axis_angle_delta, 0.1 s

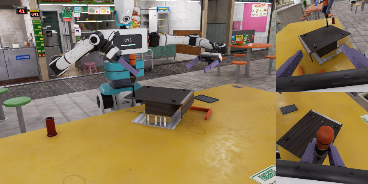R 525 -107 270, 33 66 -68, 90 -44 0, 34. L 486 302 239, 20 -91 -36, -98 -21 0, 128. Base. Camera 1559 -531 500, -88 37 -29, 40 92 -4

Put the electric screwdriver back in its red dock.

right position: 0.0 0.0 0.3; rotation: 0.09 0.00 1.00 0.7; gripper: 0.0
left position: 0.0 0.0 0.0
base: 0.0 0.0 0.0
